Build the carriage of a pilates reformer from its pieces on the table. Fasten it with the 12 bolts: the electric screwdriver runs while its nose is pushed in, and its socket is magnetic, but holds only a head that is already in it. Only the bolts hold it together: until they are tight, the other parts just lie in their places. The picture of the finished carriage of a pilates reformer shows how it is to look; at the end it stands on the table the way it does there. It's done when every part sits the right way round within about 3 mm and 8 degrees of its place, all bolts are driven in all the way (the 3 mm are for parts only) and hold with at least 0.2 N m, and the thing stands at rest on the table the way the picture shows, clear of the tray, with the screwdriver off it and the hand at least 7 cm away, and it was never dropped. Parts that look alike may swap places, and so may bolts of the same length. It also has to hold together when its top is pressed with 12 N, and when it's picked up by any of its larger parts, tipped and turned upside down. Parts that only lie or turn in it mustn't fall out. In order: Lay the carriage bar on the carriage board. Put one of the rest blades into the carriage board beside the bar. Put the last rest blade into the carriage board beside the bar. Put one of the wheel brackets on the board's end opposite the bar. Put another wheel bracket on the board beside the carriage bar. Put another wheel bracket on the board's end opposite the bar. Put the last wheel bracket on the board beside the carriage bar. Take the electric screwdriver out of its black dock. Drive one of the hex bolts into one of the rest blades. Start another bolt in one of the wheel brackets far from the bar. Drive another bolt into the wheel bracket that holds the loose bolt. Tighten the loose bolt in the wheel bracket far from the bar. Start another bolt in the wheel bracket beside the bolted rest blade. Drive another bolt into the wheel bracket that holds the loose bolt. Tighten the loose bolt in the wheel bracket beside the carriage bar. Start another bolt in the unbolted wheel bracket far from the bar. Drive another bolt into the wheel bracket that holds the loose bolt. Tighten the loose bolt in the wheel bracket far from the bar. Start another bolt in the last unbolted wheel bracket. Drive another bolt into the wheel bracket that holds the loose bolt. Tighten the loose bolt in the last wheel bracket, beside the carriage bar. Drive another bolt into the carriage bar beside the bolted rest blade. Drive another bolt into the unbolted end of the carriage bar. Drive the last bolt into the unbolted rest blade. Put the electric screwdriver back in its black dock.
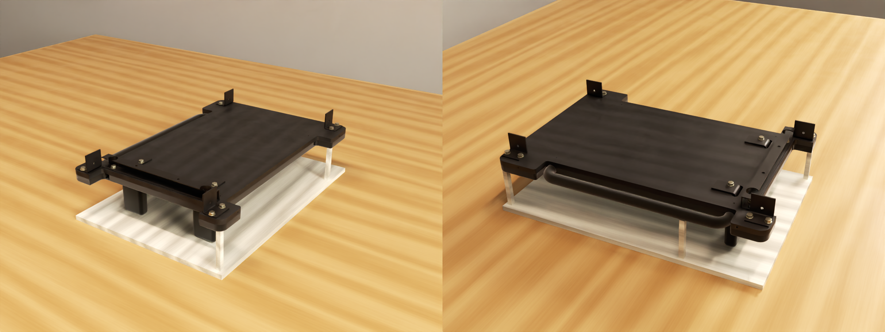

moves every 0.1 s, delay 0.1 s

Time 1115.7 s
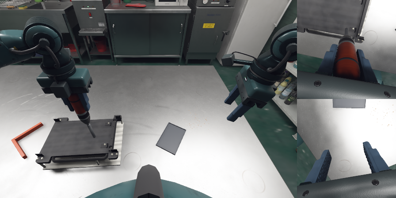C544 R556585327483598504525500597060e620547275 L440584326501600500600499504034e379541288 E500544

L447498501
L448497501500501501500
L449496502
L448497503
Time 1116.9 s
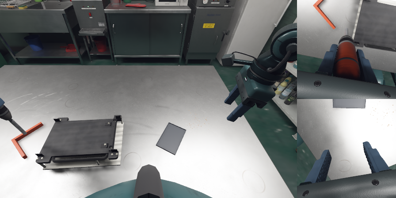C544 R556585327483598504525500597060e620547275 L372582328500600500600500502034e363541256 E500544

L448499501
L449499502500501501500
L450499502
L452498502e503495512
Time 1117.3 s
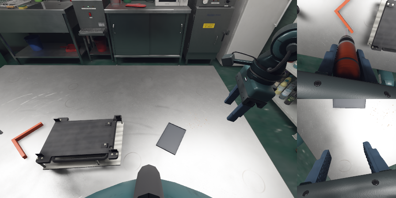C544 R556585327483598504525500597060e620547275 L347582328500600499600500501034e363541257 E500544

L455497502
L466497501
L478499501
L490499501
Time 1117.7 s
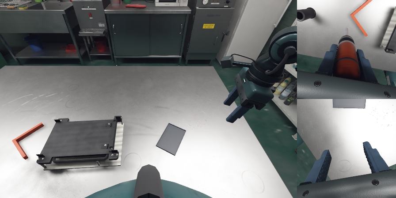C544 R556586327483598504525500597060e621548275 L332583328500600500600500501034e364541262 E500544

L498498501
hold
hold
hold
hold
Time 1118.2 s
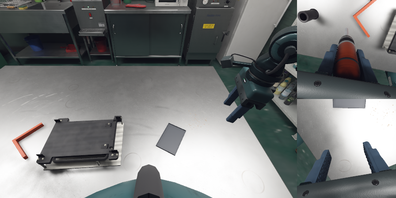C544 R556586327483598504525500597060e621548275 L331583328500600500600500501034e365540263 E500544

L500499500
B500503500
B500508500
B500514500
B500520500
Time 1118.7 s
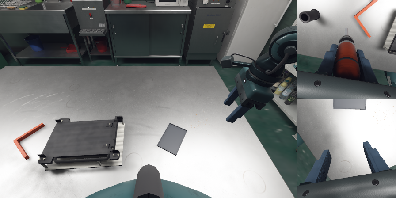C544 R556586327483598504525500597060e621548275 L330583328499600500600501501034e365540263 E500544

B500526500
B500530500
B500533500
B500534500
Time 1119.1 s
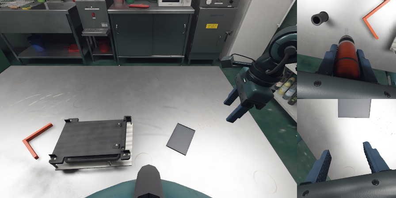C544 R556586327483598504525500597060e620548275 L331583328500600500600500501034e365540263 E500544

B500534500
B500534499
B501532499
B501530500
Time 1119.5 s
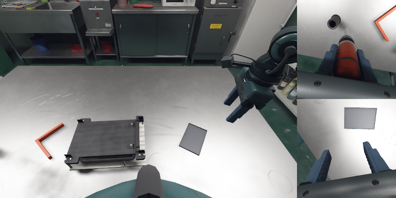C544 R556586327483598504525500597060e621548275 L331583328500600500600500501034e365541264 E500544

B500525500
B500519500
B500513500
B500507500
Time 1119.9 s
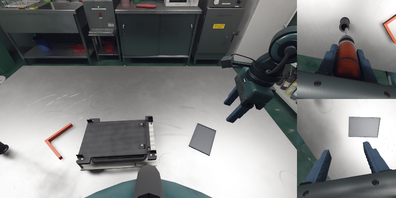C544 R556586327483598504525500597060e621548275 L331583328500600500600500501034e365541264 E500544

hold
hold
hold
hold
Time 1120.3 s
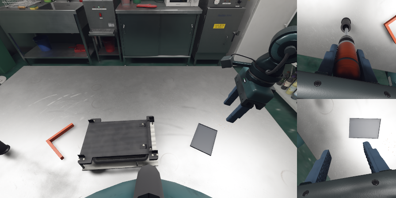C544 R556586327483598504525500597060e620548275 L331583328500600500600500501034e365540263 E500544

hold
hold
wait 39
L500500500
L500506499
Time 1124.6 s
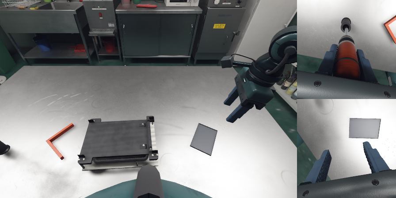C544 R556586327483598504525500597060e620548275 L331583328500600500600500501034e365541263 E500544

L499513498
L499518498
L499521499
L499523500
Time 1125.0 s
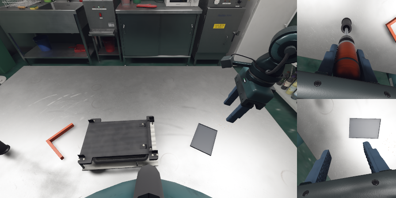C544 R556586327483598504525500597060e621548275 L330590328500600500600500501034e365543262 E500544

L499523500
L500524500
L500523500
L500521500
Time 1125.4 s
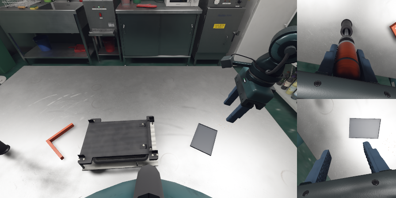C544 R556586327483598504525500597060e621548275 L330599328500600500600500501034e365545262 E500544

L500518500
L501515500
L501512500
L501510500
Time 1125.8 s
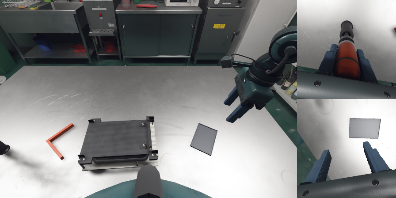C544 R556586327483598504525500597060e621548275 L330609328500600500600500501034e365547262 E500544

L500508500
L500505500
hold
hold
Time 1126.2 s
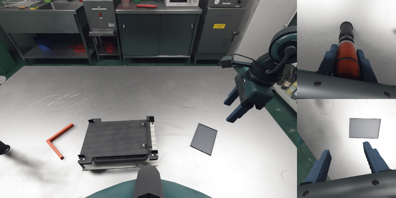C544 R556586327483598504525500597060e620548275 L330612328500600500600500501034e365548263 E500544

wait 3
L500500500
L500502500
L500503499
L500503499
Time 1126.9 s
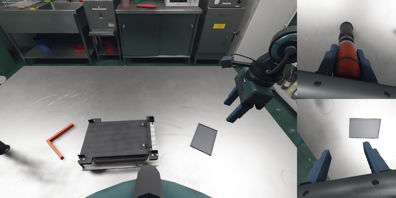C544 R556586327483598504525500597060e620548275 L330613328500600500600500501034e365549263 E500544

L500503499
L500504500
L501504500
L501503500
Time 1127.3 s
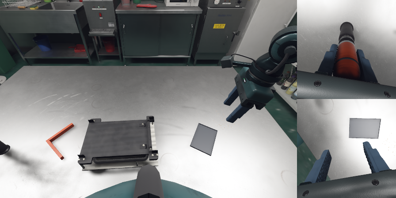C544 R556586327483598504525500597060e620548275 L330615328500600500600500501034e365549263 E500544

L500499500
hold
hold
hold
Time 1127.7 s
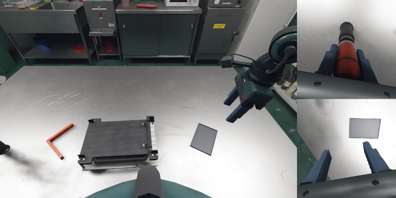C544 R556586327483598504525500597060e620548275 L330615328500600500600500501034e365549263 E500544

hold
hold
hold
L501500500500500500528
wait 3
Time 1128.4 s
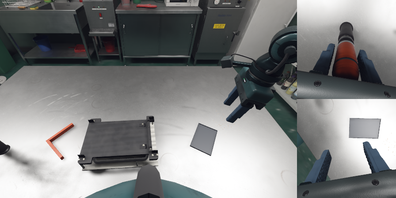C544 R556586327483598504525500597060e620548275 L330615328500600500600500501053e365549263 E500544

hold
hold
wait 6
L500495500
L500486499
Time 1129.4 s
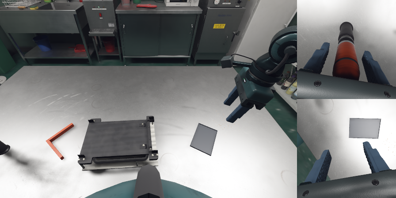C544 R556586327483598504525500597060e620548275 L330615328500600500600500501062e365549263 E500544

L500476499
L500468500
L501465501
L500464501
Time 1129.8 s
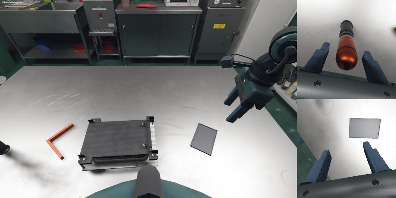C544 R556586327483598504525500597060e620548275 L330606327500600500600500501062e364547262 E500544

L500464501
L500464500
L500469500
L500476500
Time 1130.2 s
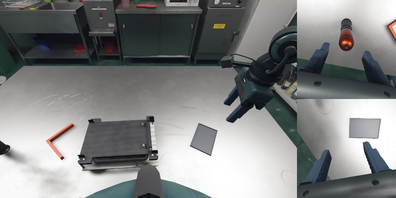C544 R556586327483598504525500597060e620548275 L330588327500600500600500501062e365542263 E500544

L500485500
hold
L500499500
hold
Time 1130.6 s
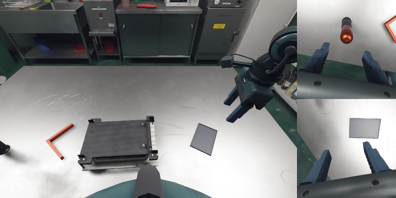C544 R556586327483598504525500597060e620548275 L330583328500600500600500501062e365541264 E500544

hold
hold
hold
hold
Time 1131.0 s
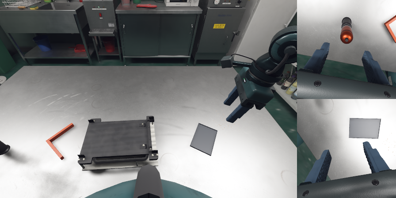C544 R556586327483598504525500597060e620548275 L330583328500600500600500501062e365541264 E500544

hold
hold
hold
hold
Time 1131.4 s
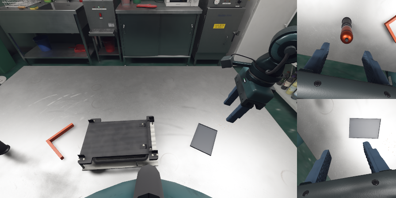C544 R556586327483598504525500597060e620548275 L330583328500600500600500501062e365541264 E500544

done
